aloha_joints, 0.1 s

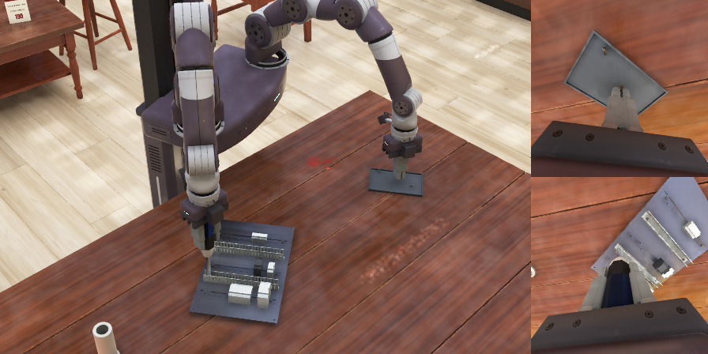R joints 56 9 33 106 0 32 -37, 248 -465 146, 0 -1 -100, 32 95 -1, 33. L joints -10 48 19 80 6 29 -39, 522 95 35, 7 -6 -100, 70 72 0, 2. Torso joints 668. Base. Camera 860 -1362 1218, -35 68 -64, 89 46 1
[-0.177, 0.842, 0.332, 1.392, 0.102, 0.509, -0.684, 0.02, 0.973, 0.165, 0.576, 1.843, 0.001, 0.551, -0.645, 0.35, 0.668, 0.000, 0.000, 0.000]

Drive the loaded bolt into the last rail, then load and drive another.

[-0.177, 0.819, 0.324, 1.401, 0.097, 0.534, -0.680, 0.00, 0.970, 0.173, 0.576, 1.837, -0.007, 0.555, -0.636, 0.00, 0.667, 0.000, 0.000, 0.001]
